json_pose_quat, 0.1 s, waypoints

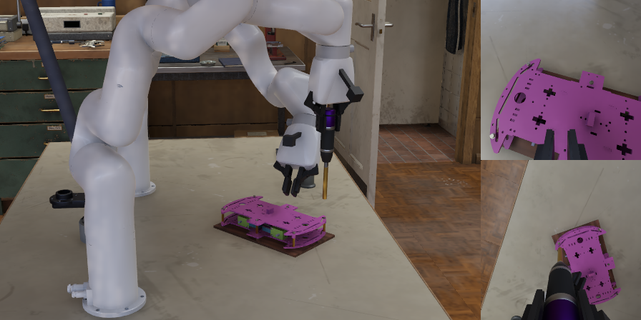R 540 -53 293, -2 1 -100, -92 -39 2, 31. L 468 13 115, -30 -52 -80, -87 49 0, 13. Camera 207 -1636 709, 8 95 -30, 100 -8 0
{"right": {"position": [0.540, -0.053, 0.293], "rotation": [0.001, 0.835, -0.550, -0.013], "gripper": 0.031}, "left": {"position": [0.468, 0.013, 0.115], "rotation": [0.274, 0.478, -0.820, 0.158], "gripper": 0.013}}

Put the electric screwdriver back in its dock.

{"right": {"position": [0.536, -0.049, 0.293], "gripper": 0.019}, "left": {"position": [0.479, 0.036, 0.145], "rotation": [0.350, 0.461, -0.791, 0.199], "gripper": 0.052}}
